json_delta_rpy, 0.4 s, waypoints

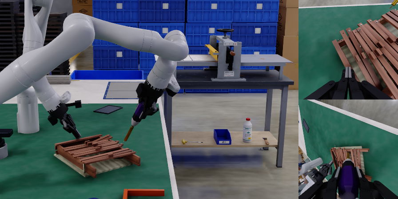R 591 -133 229, -35 45 -82, 31 -77 -56, 34. L 317 65 76, 53 12 -84, 9 -99 -8, 0. Camera 585 -1731 669, 2 97 -24, 100 -2 0

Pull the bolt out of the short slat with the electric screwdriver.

{"right": {"position": {"x": 0.1, "y": -0.2, "z": 0.8}, "rotation": {"roll": 0.2, "pitch": 0.1, "yaw": -0.1}, "grip": 0.00}, "left": {"position": {"x": 0.0, "y": 1.3, "z": -7.9}, "rotation": {"roll": 0.4, "pitch": 0.5, "yaw": 0.0}}}
